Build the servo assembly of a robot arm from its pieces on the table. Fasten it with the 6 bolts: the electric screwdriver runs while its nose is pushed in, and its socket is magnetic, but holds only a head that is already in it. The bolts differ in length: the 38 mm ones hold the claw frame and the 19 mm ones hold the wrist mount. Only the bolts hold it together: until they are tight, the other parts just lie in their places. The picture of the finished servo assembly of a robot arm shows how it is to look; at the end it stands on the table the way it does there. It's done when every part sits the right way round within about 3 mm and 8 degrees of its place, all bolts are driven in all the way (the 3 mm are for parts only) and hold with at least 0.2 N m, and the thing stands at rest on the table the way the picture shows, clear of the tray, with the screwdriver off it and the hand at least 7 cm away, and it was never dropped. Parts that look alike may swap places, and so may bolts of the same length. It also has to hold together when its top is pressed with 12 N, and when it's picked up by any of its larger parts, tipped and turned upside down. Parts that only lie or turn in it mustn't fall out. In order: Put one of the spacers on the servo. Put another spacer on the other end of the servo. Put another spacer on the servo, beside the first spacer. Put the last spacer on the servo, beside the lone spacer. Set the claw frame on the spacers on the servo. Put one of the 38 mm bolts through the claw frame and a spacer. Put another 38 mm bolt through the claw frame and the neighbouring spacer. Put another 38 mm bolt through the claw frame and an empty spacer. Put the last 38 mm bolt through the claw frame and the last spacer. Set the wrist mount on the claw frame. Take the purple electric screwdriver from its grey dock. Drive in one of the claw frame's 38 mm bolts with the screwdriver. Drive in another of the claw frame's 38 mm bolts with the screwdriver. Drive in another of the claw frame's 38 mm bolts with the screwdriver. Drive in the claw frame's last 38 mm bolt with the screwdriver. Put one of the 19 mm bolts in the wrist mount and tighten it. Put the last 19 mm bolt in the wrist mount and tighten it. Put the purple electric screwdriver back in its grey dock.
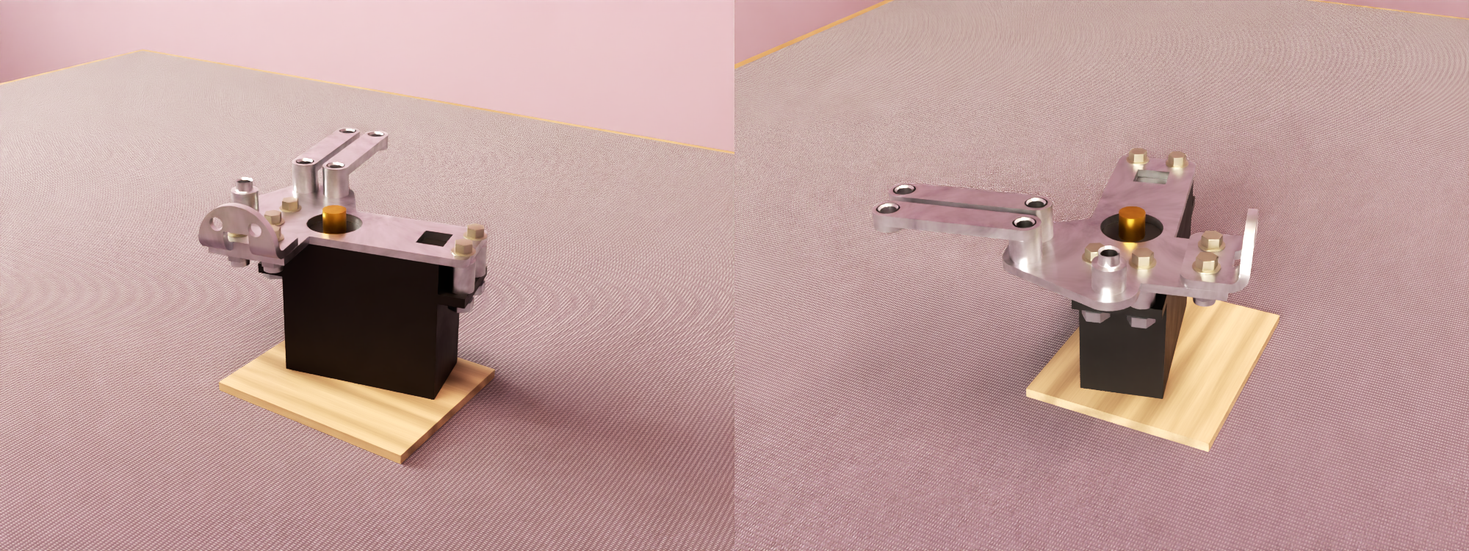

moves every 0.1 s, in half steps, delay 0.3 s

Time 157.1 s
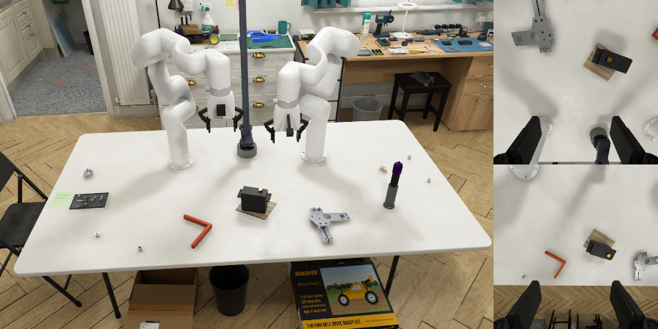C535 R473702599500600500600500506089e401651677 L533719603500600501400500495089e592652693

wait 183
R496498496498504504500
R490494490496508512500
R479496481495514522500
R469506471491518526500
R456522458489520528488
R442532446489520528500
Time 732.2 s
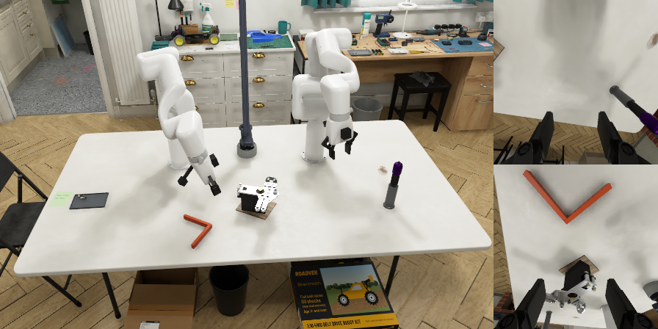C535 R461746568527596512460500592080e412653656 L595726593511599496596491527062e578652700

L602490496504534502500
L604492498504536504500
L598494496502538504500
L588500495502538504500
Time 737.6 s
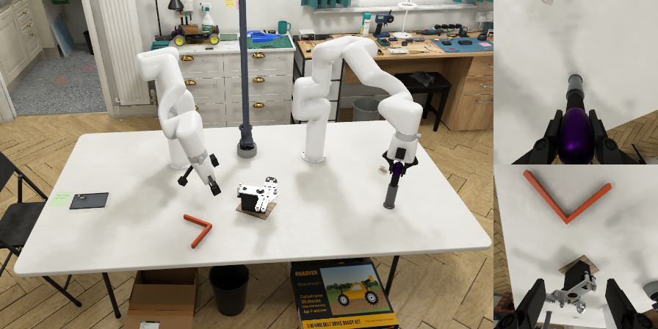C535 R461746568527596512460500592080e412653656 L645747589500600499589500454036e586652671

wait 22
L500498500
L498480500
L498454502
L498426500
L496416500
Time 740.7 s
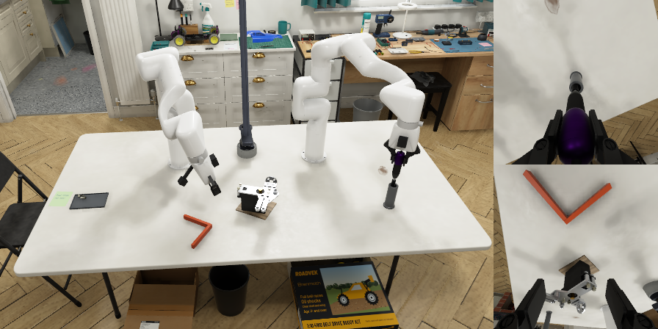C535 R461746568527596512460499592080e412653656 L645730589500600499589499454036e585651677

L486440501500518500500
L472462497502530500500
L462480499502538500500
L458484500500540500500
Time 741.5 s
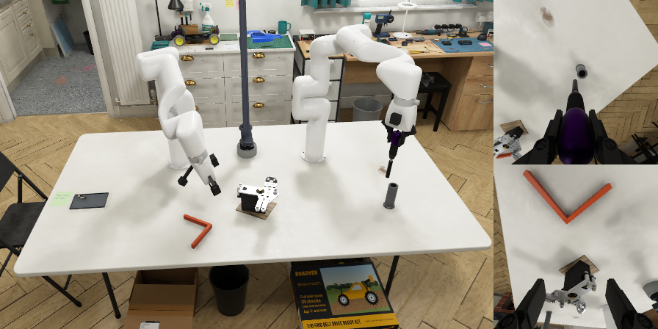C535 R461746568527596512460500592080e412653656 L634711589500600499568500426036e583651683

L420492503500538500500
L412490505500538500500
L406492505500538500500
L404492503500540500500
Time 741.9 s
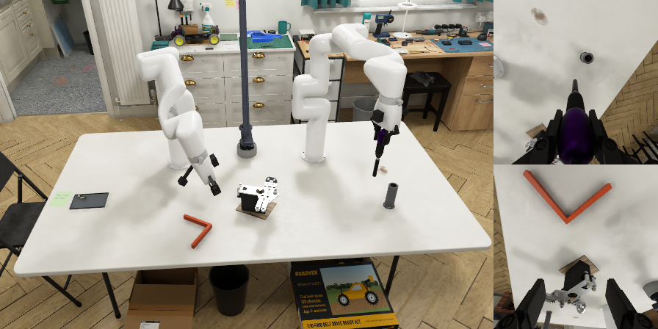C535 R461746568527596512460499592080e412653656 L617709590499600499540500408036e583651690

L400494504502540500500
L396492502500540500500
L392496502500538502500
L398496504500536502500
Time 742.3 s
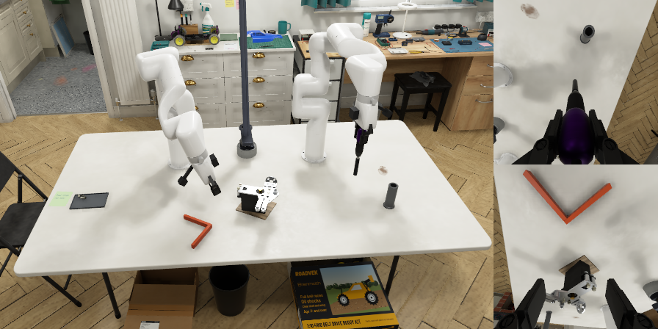C535 R461746568527596512460499592080e412653656 L599708590500600500515500401036e583652696

L394498506500538500500
L392498504500540500500
L390498504500538500500
L388500504500538500500
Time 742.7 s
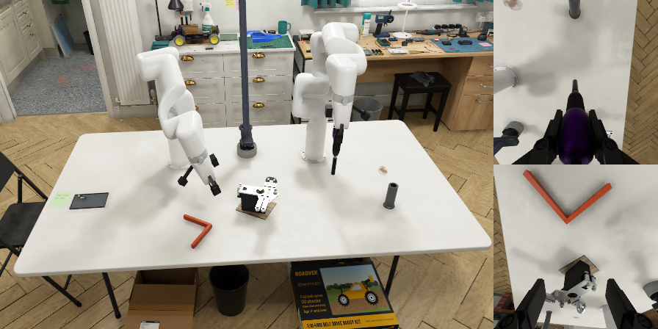C535 R461746568527596512460499592080e412653656 L576707591499600500487500401036e583652697

L392498502500538500500
L396502502500538502500
L402502504500538502500
L402502504500540500500
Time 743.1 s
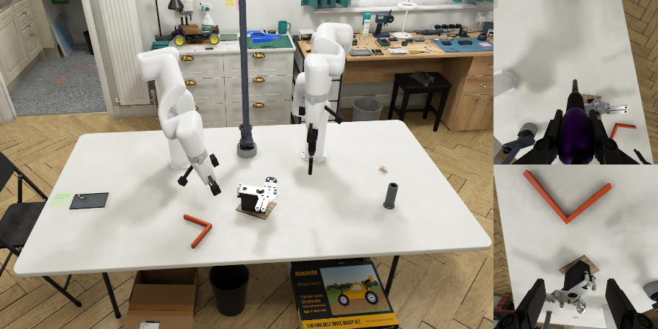C535 R461746568527596512460499592080e412653656 L552708592500600500459500409036e582651694

L406504503500538500500
L408504501500538502500
L412506501500538500500
L412506501500538500500
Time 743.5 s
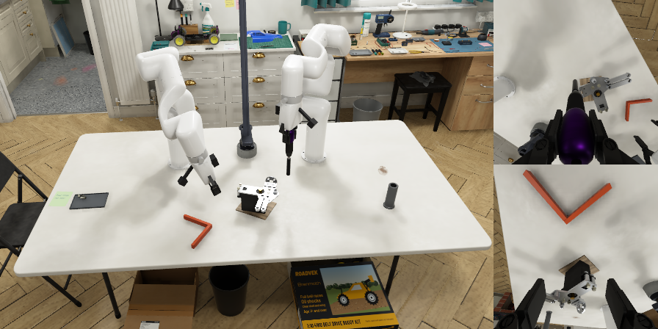C535 R461746568527596512460500592080e412653656 L531708592499600501434500425036e579651687

L418510499500538500500
L430510497498538502500
L436512496498540502500
L438512500500540500500
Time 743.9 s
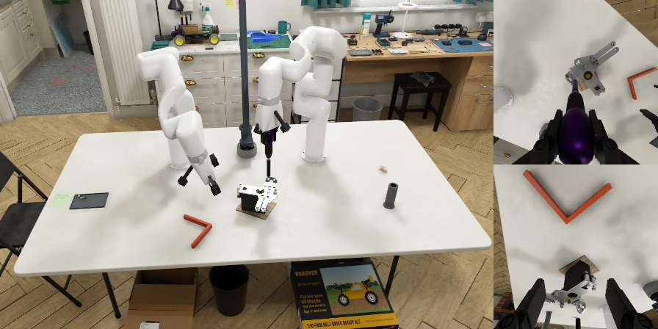C535 R461746568527596512460500592080e412653656 L512710592500600501416500446036e574651679

L448514502500538500500
L456514504500538500500
L468514503500534500500
L474518505500530500500
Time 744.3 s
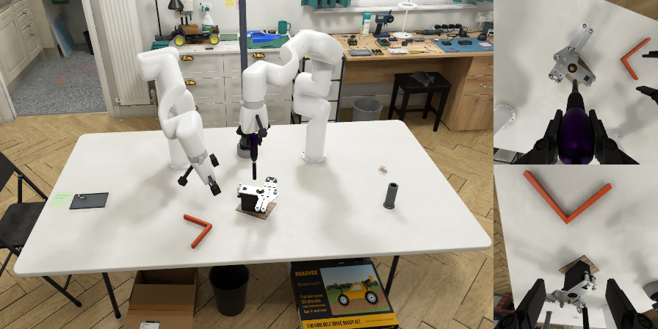C535 R461746568527596512460500592080e412653656 L499714592500600501404500473036e569652673

L486512503498518502500
L494504502500508502500
L500498500500502500500
hold
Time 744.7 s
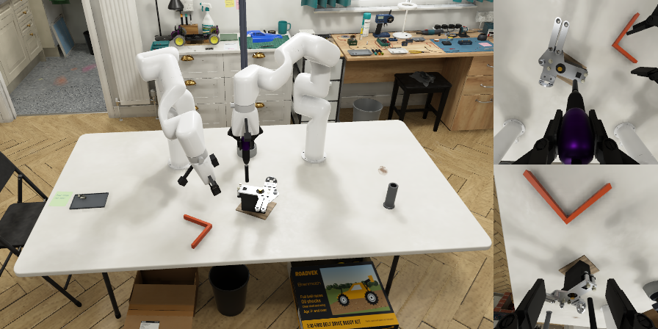C535 R461746568527596512460500592080e412653656 L493717593500600501400500494036e567652671

L500498500
hold
hold
hold
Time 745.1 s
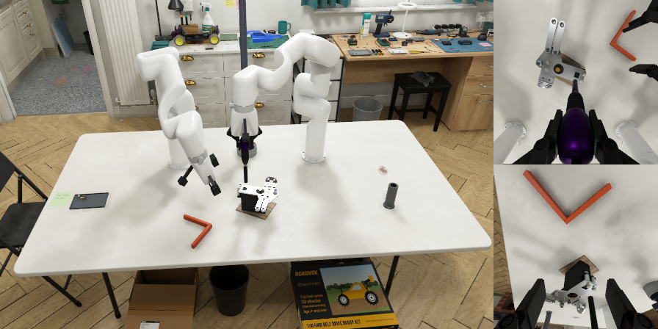C535 R461746568527596512460500592080e412653656 L493717593500600501400500495036e567652671

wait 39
L500500500
L500504498
L500510498500500502500
L500512500
L500510500
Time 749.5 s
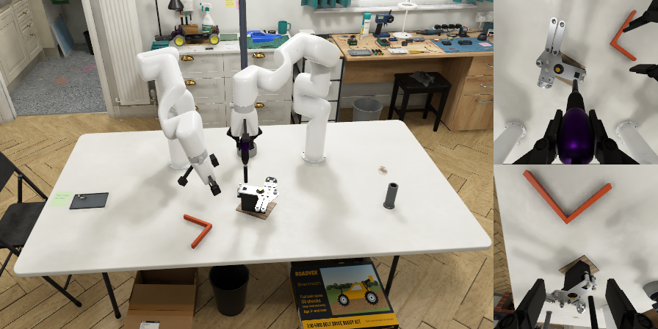C535 R461746568527596512460500592080e412653656 L493717593500600501400500495036e567652671

L500508500
L500508500
L500508500
L500506500
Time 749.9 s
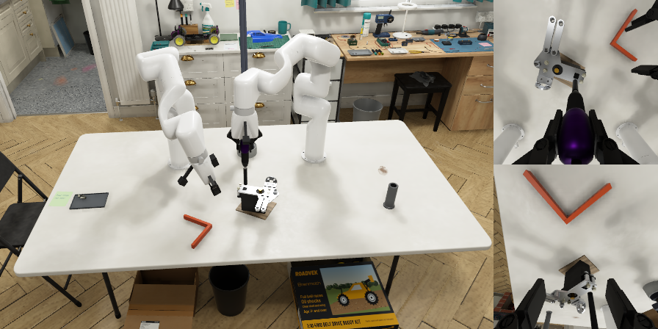C535 R461746568527596512460500592080e412653656 L493720593499600501400499495036e567652671

L500506502
hold
L500502502
L500500500
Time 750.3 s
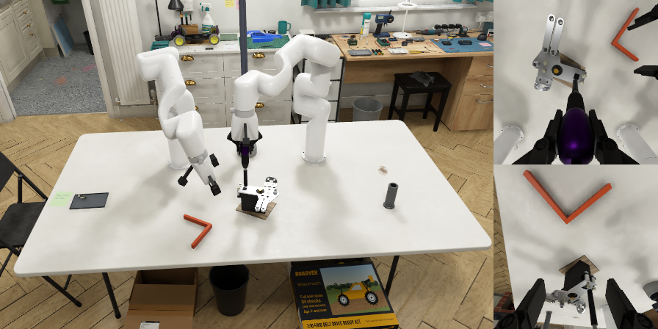C535 R461746568527596512460500592080e412653656 L493722593499600501400499495036e567652671

L502502500
hold
L500504498
L500498500
hold
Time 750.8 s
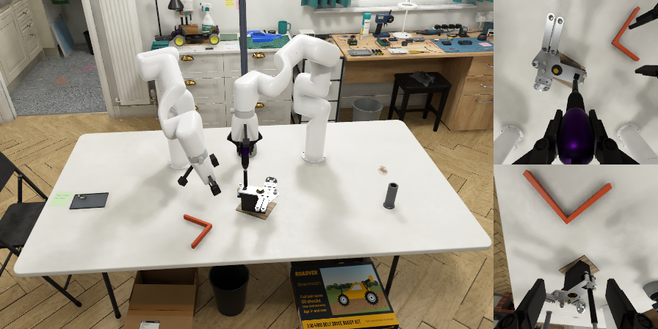C535 R461746568527596512460500592080e412653656 L493722593498600501400499495036e567652671

hold
hold
hold
hold
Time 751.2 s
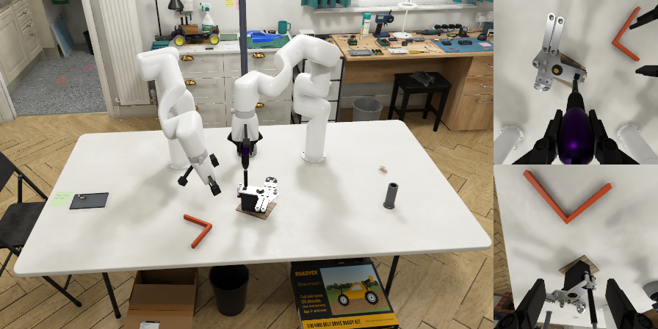C535 R461746568527596512460500592080e412653656 L493722593499600501400499495036e567652671

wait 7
L500490498
L498474500
L492462500
L480464503498500500500
L474478505
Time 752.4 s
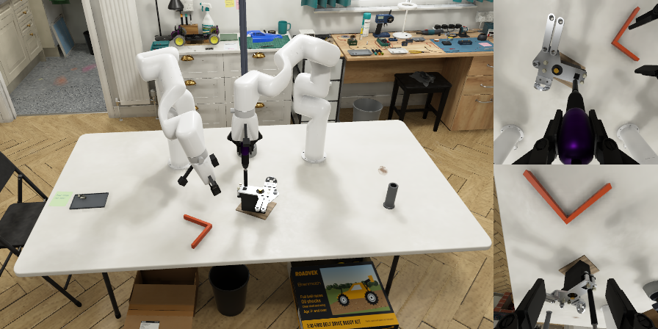C535 R461746568527596512460500592080e412653656 L493720593499600501400499495036e567652671

L474498505
L484508501
hold
hold
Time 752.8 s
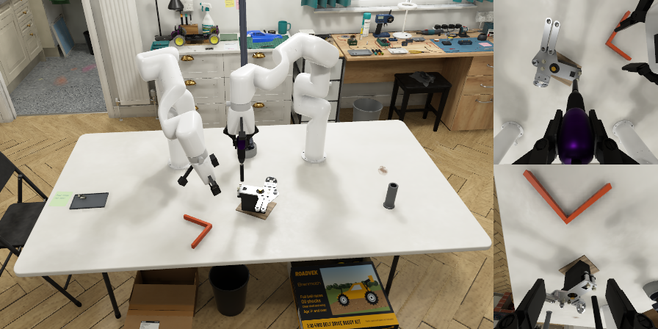C535 R461746568527596512460500592080e412653656 L488716594499600500400499495036e565653670

hold
hold
hold
hold
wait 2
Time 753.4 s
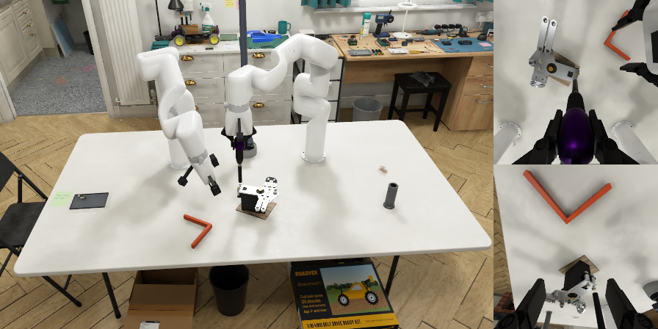C535 R461746568527596512460500592080e412653656 L487717594499600500400499495036e565653669

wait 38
L498500500
L500504498
L500506498502500502500
L502508498
L502508498
L500506500
L500504498
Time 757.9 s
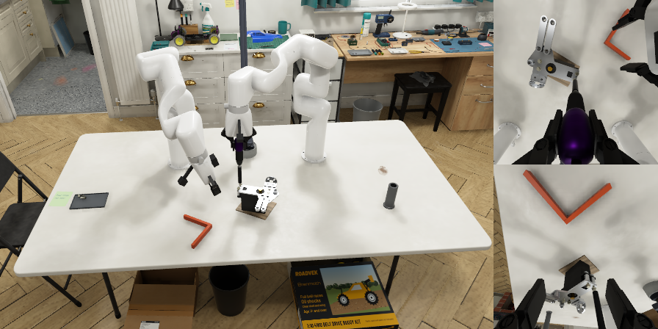C535 R461746568527596512460500592080e412653656 L488719593498600501400498495036e565653669

L502508500
L502510500502500498500
L502512500
L500516500
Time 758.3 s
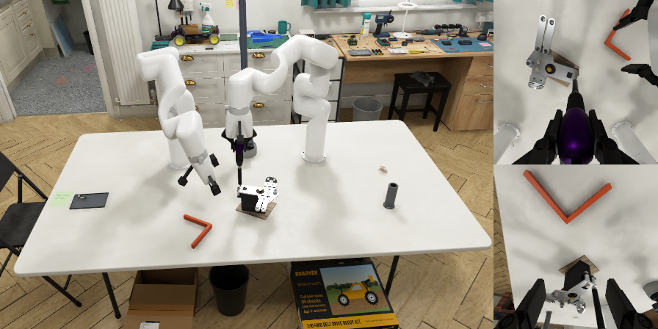C535 R461746568527596512460500592080e412653656 L487719593498600501400498495036e565653669

L500516500
L502518502
L502518502
L502518502
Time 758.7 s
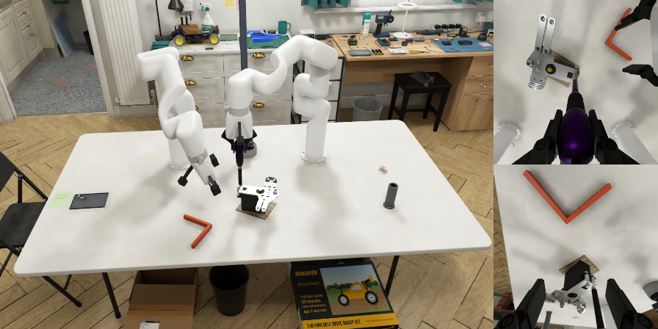C535 R461746568527596512460500592080e412653656 L488720593499600501400499495036e564653668

L502518500
hold
L500498502
hold
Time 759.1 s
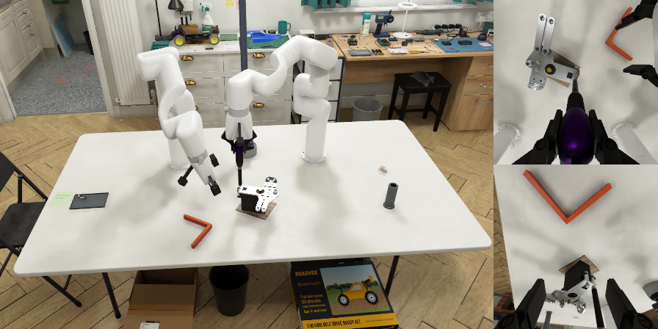C535 R461746568527596512460500592080e412653656 L488721593499600502400499495036e564653668

hold
hold
hold
hold
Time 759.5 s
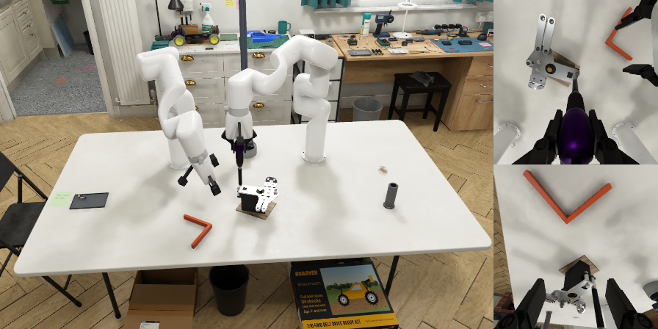C535 R461746568527596512460500592080e412653656 L487720593499600502400499495036e564653668

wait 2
L502504500
L504504502
L504502502
L504502502
L502502504
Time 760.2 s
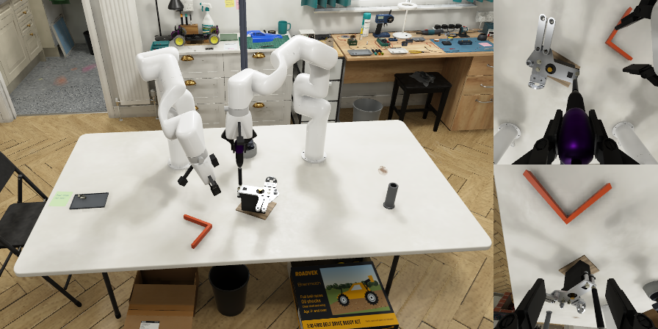C535 R461746568527596512460500592080e412653656 L488720593498600501400498495036e565653668

hold
hold
L498502502500500500500
hold
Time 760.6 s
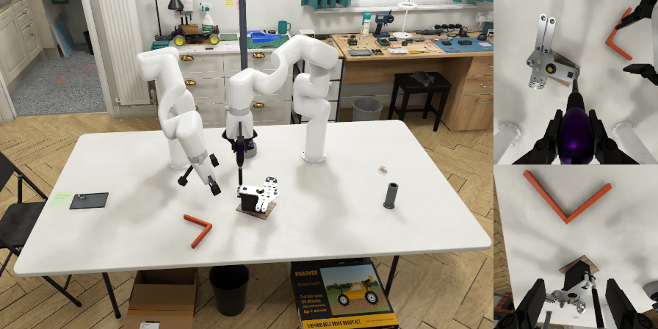C535 R461746568527596512460500592080e412653656 L488720593498600501400498495036e565653669

L496502500
hold
L498504498
L498504496
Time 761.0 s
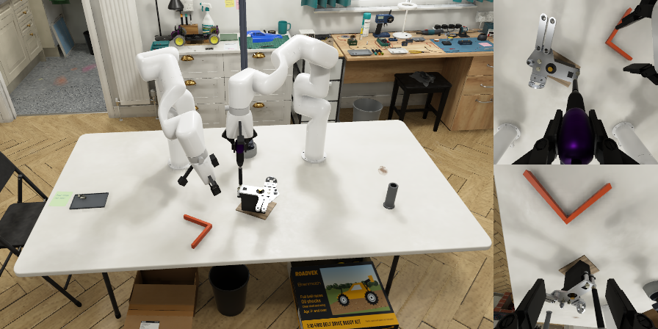C535 R461746568527596512460500592080e412653656 L488720594498600501400498495036e565653669

L500502496
hold
L502500498
L504500498
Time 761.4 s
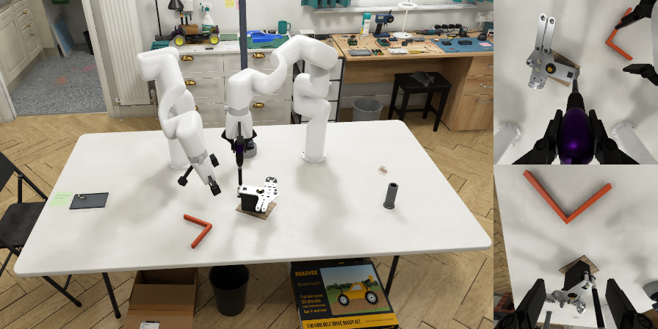C535 R461746568527596512460500592080e412653656 L487720593499600501400499495036e564653668

hold
L504502500
L502500502
hold
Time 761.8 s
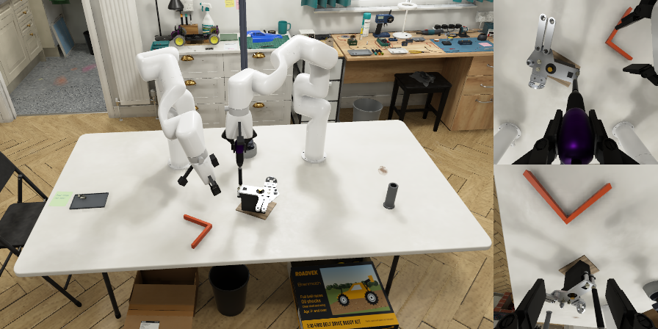C535 R461746568527596512460500592080e412653656 L488720593498600501400498495036e565653668

hold
L498500502
L496500500
hold
hold
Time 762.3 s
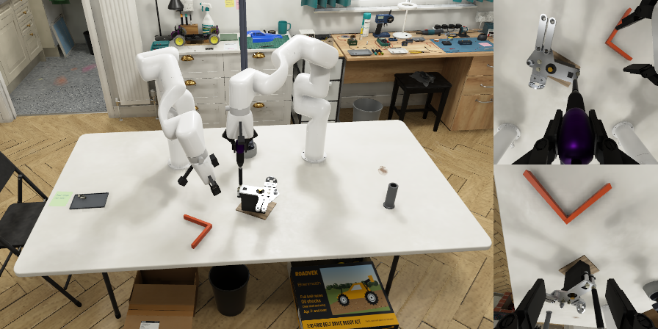C535 R461746568527596512460500592080e412653656 L488720593498600501400498495036e565653669

hold
hold
hold
hold
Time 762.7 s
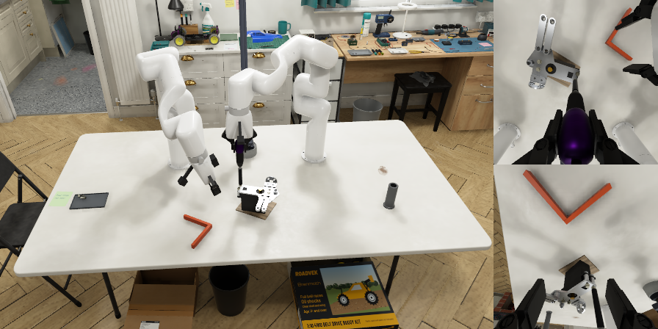C535 R461746568527596512460500592080e412653656 L488720593498600501400498495036e565653669

L500504500
L500506500
L500508500
L500512500502500500500
L500514500
L502514500
L500514500
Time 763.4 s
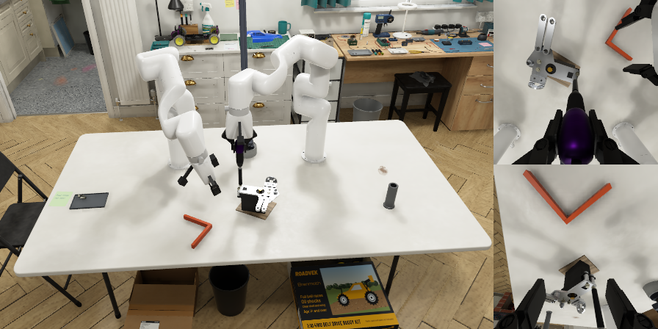C535 R461746568527596512460500592080e412653656 L488720593499600501400499495036e565653668

hold
L498514502
L502514498
hold
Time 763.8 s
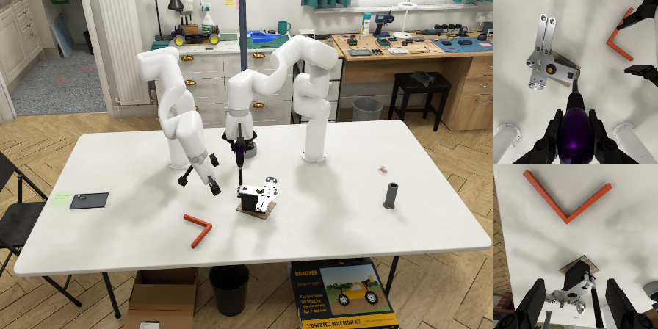C535 R461746568527596512460500592080e412653656 L487721594498600502400498495036e565653668

hold
L498516504
L504516500
hold
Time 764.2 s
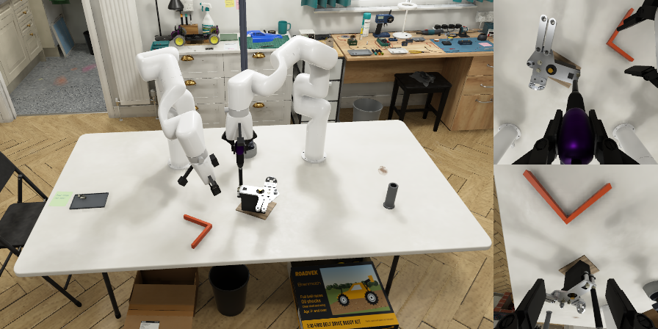C535 R461746568527596512460500592080e412653656 L487721593498600501400498495036e565653668

hold
L498518504
L496518506
L498518506
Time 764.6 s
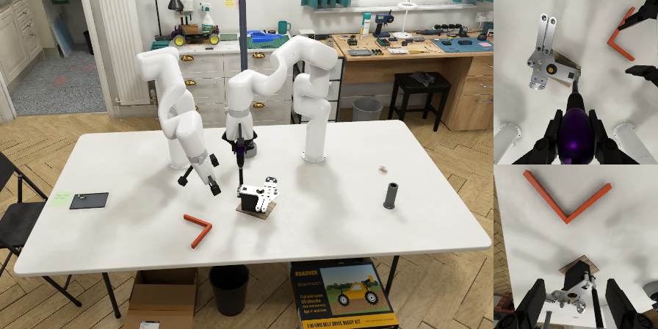C535 R461746568527596512460500592080e412653656 L488721592499600500400499494036e564653668

hold
L500498498498500502500
hold
hold
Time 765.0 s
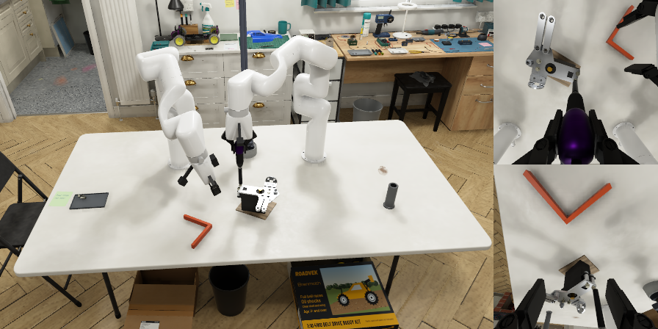C535 R461746568527596512460500592080e412653656 L488721592500600501400500494036e564653668

hold
hold
hold
hold
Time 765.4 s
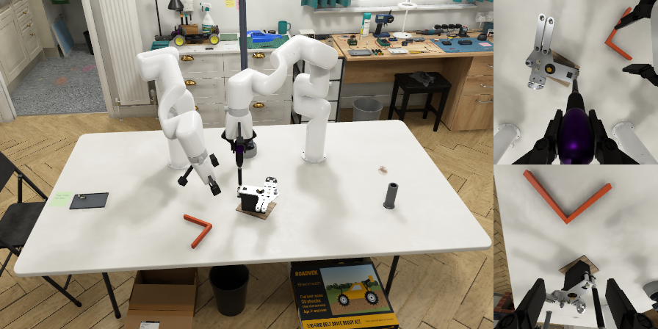C535 R461746568527596512460500592080e412653656 L487720593498600501400498495035e565653668

L502500500
L504492500
L504486500
L500478498
L498474498
L500478502
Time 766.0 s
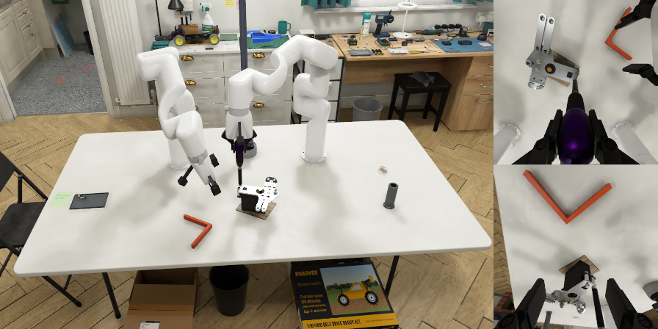C535 R461746568527596512460500592080e412653656 L488720593499600502400499495035e565653668

L500484502
hold
hold
hold
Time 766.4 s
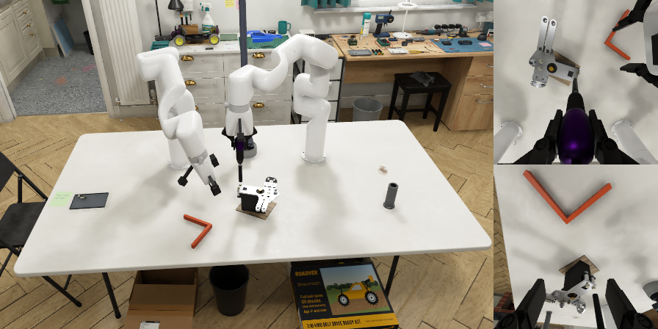C535 R461746568527596512460500592080e412653656 L488715593498600501400498495035e565653669

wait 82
L500500498
L500506496
L498512494
L498516496
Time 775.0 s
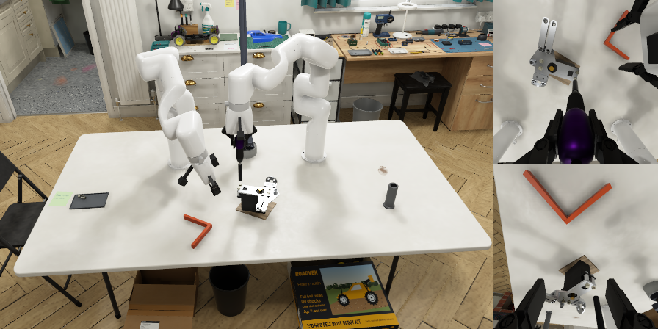C535 R461746568527596512460500592080e412653656 L488715593498600501400498495035e565653668

L500512498
L500504500
hold
hold
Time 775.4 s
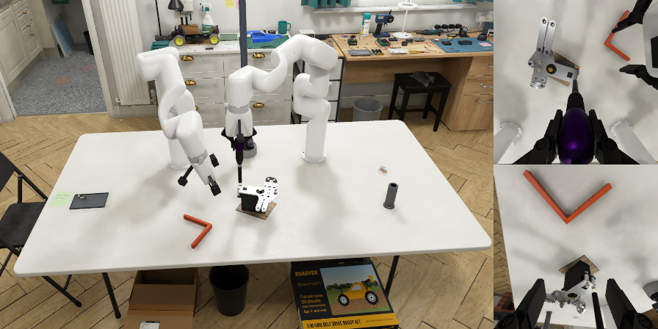C535 R461746568527596512460500592080e412653656 L488718592498600501400498495035e564653668

hold
hold
hold
hold
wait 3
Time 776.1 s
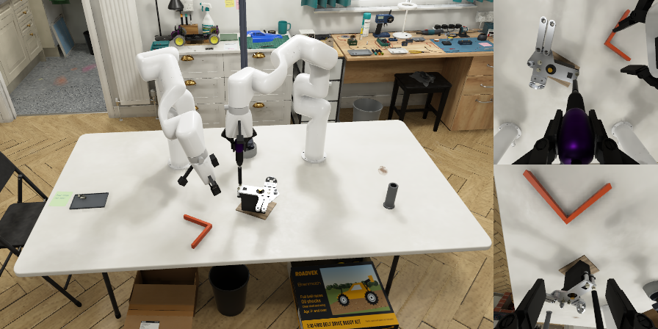C535 R461746568527596512460500592080e412653656 L487718592498600501400498495035e564653668

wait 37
L500500500
hold
L500502500
L500502500
L500504500
L500504500
L500506500
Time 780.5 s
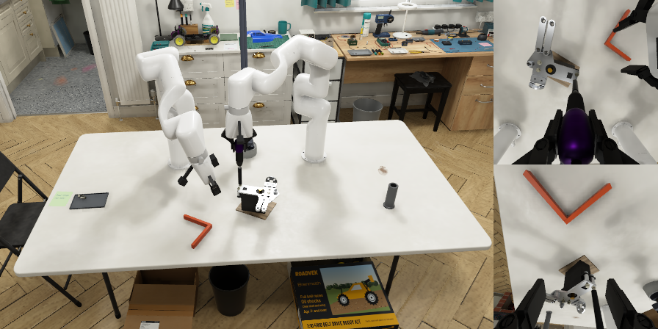C535 R461746568527596512460500592080e412653656 L487719592498600501400498495035e564653668

L502506502
L502506502
L500510502
L500512502
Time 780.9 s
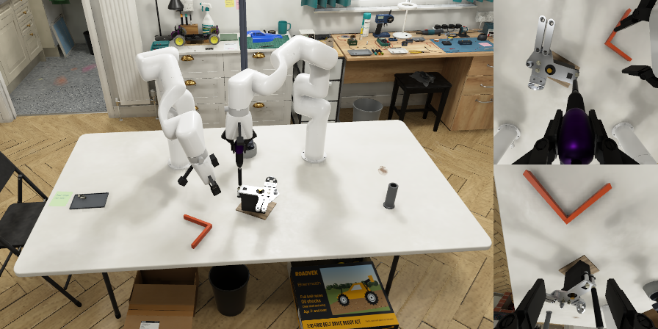C535 R461746568527596512460500592080e412653656 L488720592498600501400498495035e564653668

L500514502
L502516502
L504516502502500498500
hold
